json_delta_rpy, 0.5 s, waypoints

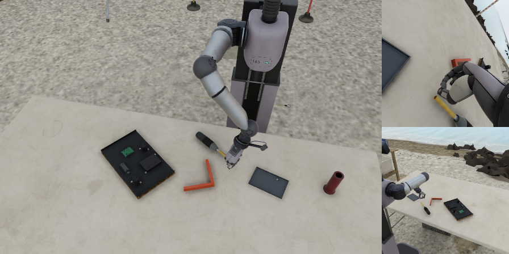R 487 -48 46, -19 5 -98, 81 -56 -19, 0, tips 15 34 90, 16 45 91, 6 36 57, -8 35 51. Base. Camera 1225 -64 1125, -64 -15 -76, -21 98 -1

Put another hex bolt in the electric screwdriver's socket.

{"arm": {"position": {"x": -24.5, "y": 6.8, "z": -25.8}, "rotation": {"roll": -6.0, "pitch": -8.6, "yaw": 0.8}, "grip": 0.01, "thumb": {"thumb_x": 0.0, "thumb_y": 1.9, "thumb_z": -1.0}, "index": {"index_x": 0.1, "index_y": -0.9, "index_z": -1.1}, "middle": {"middle_x": 0.0, "middle_y": 0.1, "middle_z": 0.2}, "ring": {"ring_x": 0.0, "ring_y": 0.0, "ring_z": 0.1}}, "base": {"forward": 0.0, "left": -0.1, "turn_left": 0.0}}
